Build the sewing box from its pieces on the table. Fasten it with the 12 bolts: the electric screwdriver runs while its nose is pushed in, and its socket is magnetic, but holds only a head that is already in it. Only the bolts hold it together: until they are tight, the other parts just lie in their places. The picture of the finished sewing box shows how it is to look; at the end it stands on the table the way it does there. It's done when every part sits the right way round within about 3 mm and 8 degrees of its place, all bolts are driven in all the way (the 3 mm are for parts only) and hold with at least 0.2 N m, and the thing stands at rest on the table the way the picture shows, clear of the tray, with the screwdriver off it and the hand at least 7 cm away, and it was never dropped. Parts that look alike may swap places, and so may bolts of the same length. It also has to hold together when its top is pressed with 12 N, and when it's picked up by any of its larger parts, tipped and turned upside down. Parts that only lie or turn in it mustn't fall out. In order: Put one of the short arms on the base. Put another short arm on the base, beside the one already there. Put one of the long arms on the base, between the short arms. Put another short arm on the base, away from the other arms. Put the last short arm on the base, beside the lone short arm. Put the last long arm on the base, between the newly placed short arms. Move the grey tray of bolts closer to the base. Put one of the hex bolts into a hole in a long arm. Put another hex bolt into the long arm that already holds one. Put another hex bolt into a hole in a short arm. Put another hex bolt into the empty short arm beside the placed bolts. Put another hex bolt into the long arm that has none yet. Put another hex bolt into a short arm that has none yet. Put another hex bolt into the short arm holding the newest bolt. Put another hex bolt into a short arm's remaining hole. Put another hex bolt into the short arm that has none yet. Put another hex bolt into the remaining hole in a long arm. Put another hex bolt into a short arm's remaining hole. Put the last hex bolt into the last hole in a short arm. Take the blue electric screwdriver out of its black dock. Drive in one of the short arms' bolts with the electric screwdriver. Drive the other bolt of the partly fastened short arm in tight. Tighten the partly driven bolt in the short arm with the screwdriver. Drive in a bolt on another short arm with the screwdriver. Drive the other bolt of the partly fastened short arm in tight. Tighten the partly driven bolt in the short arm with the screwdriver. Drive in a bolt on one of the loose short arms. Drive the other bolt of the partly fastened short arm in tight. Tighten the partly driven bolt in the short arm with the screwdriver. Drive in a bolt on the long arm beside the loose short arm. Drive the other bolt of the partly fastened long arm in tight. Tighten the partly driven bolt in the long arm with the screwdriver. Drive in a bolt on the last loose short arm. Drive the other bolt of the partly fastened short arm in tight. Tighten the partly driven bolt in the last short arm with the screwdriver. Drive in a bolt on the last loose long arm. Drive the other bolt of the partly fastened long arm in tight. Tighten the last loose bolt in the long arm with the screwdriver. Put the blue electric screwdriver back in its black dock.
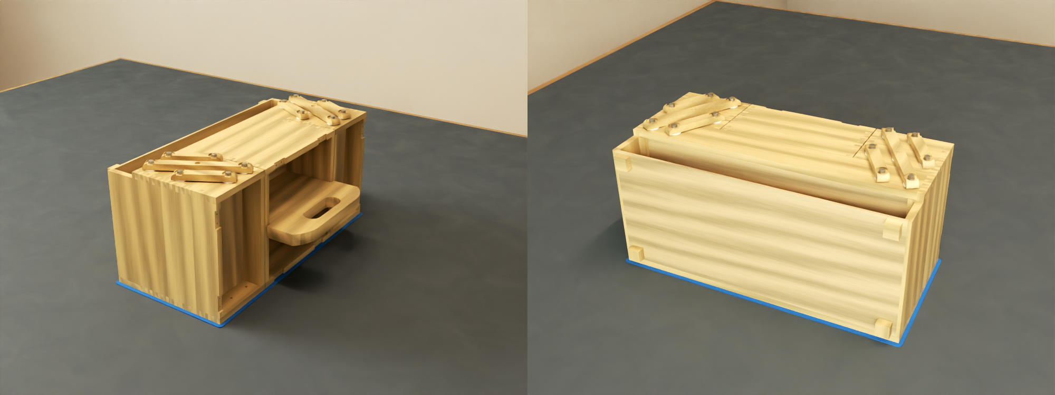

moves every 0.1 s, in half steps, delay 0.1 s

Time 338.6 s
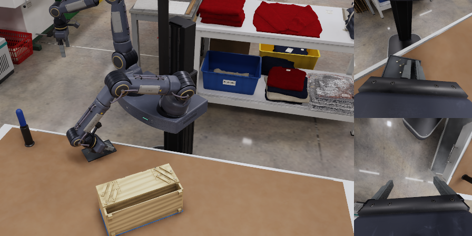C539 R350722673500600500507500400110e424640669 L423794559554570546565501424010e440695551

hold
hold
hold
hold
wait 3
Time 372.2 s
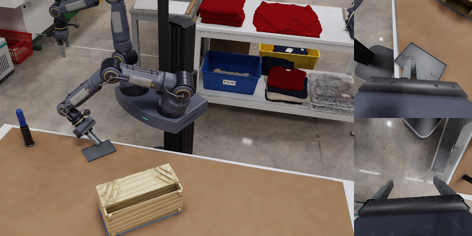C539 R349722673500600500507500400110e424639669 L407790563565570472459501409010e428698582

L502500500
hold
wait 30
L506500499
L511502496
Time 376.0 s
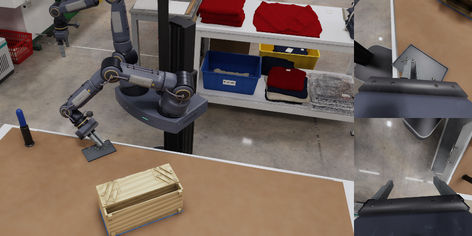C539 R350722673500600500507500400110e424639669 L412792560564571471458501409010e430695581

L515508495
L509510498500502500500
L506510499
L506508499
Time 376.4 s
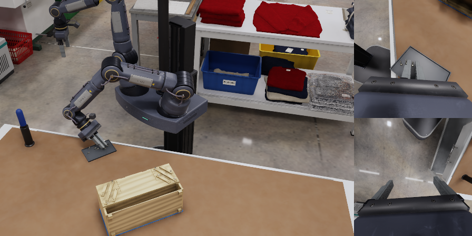C539 R349722673500600500507500400110e424640669 L413794560564571470458501409010e430695581

L504506499
hold
hold
L502502498500500500490
hold
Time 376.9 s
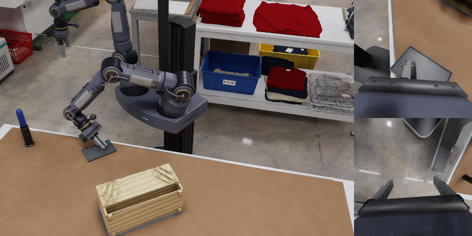C539 R350722673500600500507500400110e424639669 L414795559564570470458501409010e429696580

hold
hold
hold
hold
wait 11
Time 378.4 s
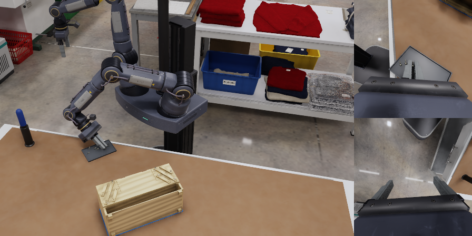C539 R350722673500600500507500400110e424640669 L414795559564570470457500409006e429696580

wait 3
L504498503
L504494503
L504480501502500502500
L503464496501500504500
L506446487502498511500
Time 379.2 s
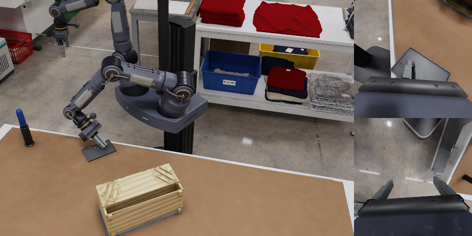C539 R349722673500600500507500400110e424640669 L414791559563572471457501410006e431692580

L508432477503498515500
L511424463506498521500
L513422452507498526500
L519424442507498528500
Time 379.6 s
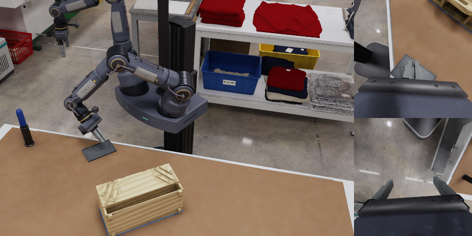C539 R350722673500600500507500400110e424639669 L416776552552582475459498409006e442674574

L521428439507498528500
L522430433507496528500
L525436431507496528500
L528442426507498530500
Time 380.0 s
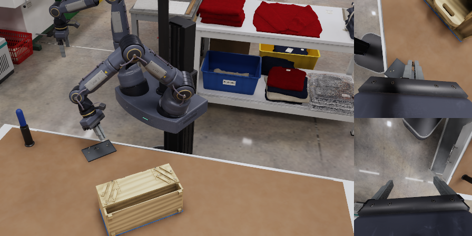C539 R350722673500600500507500400110e424640669 L420761538535592481462495408006e460660565

L531448420507498530500
L528458416507496528500
L526462411509496528500
L527464409509498530500
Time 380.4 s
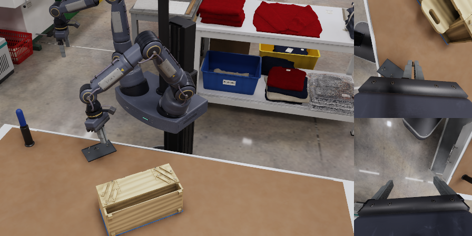C539 R350722673500600500507500400110e424640669 L425752520515598487465493406006e477654556

L529466408509498530500
L529472410509496530500
L529474408509496530500
L529480408509498528500
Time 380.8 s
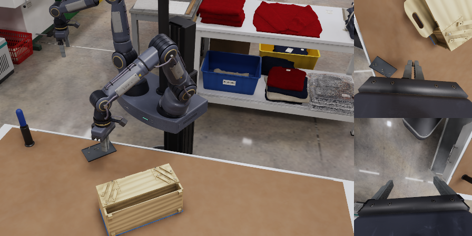C539 R350722673500600500507500400110e424640669 L430746500493600494469492405006e491654547

L530484404509498528500
L530490404509496528500
L531492406509496528500
L531498408509496530500
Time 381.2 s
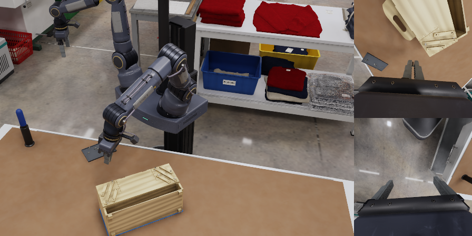C539 R350722672500600500507500400110e424640669 L436743480473596501473493404006e498660537

L531506408511498530500
L531518408511498528500
L528528416509496526500
L525534429508496524500
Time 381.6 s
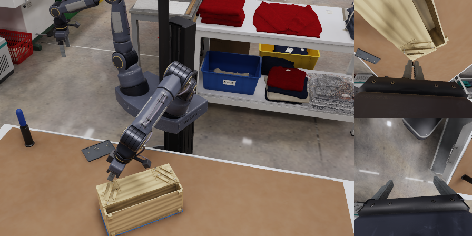C539 R350722672500600500507500400110e424640669 L442746460454588508476496403006e503674524

L521536443507498520500
L512530466504498513500
L505524483502498509500
L503514494
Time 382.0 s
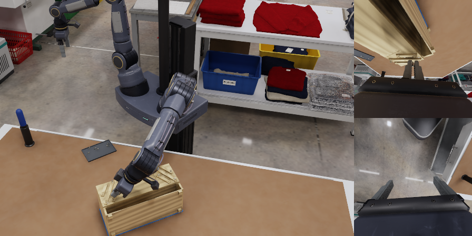C539 R350722672500600500507500400110e424640669 L445753451444582510477497403006e505686517

L502506500
L500502502
hold
hold
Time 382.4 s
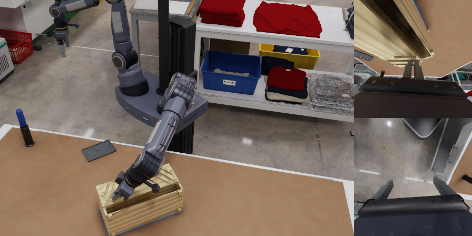C539 R350722672500600500507500400110e424640669 L445755451444582510478497403006e505687516

hold
hold
hold
L502498502
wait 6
L502500502
L502502502
L502506502
L502508500
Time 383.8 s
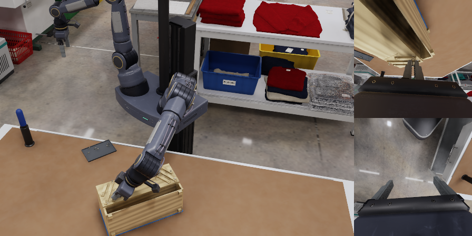C539 R350722672500600500507500400110e424640669 L445755451444582510478497403006e505687516

L502510500
L502506500
L502504502
L502502502
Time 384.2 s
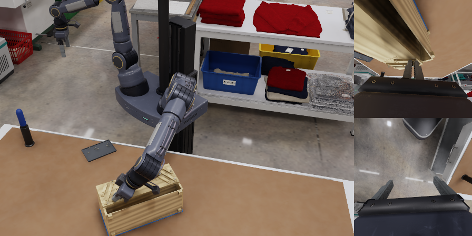C539 R350722672500600500507500400110e424640669 L445757451444582510478497403006e505688516

L502502502
hold
hold
hold
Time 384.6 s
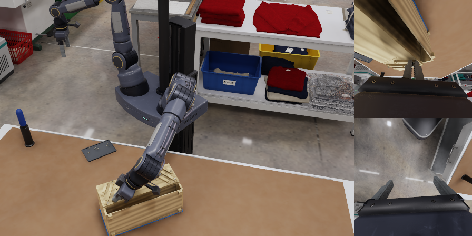C539 R350722672500600500507500400110e424640669 L445758451444582510478497403006e505688516

hold
hold
hold
hold
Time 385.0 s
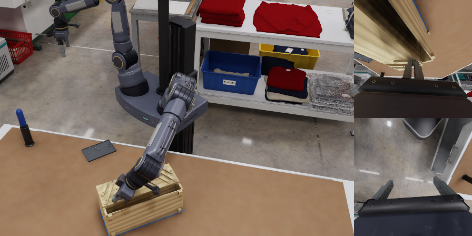C539 R350722672500600500507500400110e424640669 L445758451444582510478497403006e505688516

L500498502
hold
L498500502
hold
L500500500
hold
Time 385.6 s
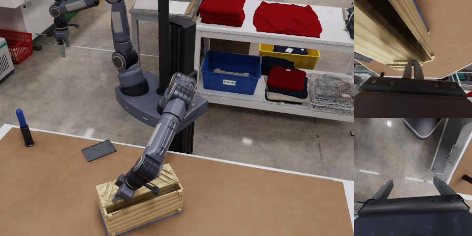C539 R350722672500600500507500400110e424640669 L445758451444582510478497403006e505688516

hold
hold
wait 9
L502500502500500500514
L502500502500500500505
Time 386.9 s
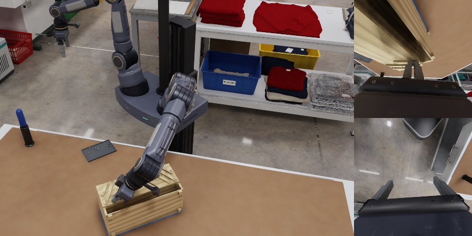C539 R350722672500600500507500400110e424640669 L445758451444582510478497403006e505688516

hold
hold
hold
hold
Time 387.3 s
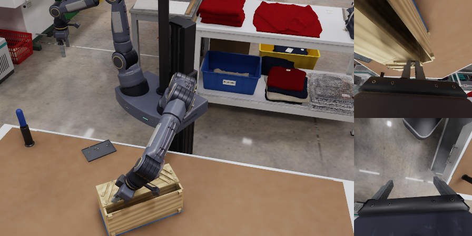C539 R350722672500600500507500400110e424640669 L445758451444582510478497403011e505688516

hold
hold
hold
hold
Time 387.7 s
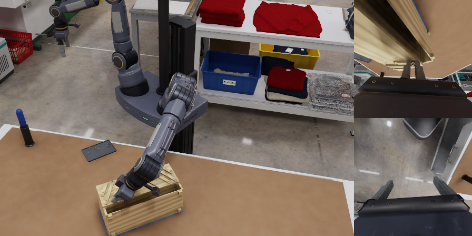C539 R350722672500600500507500400110e424640669 L445758451444582510478497403011e505688516

hold
hold
hold
hold
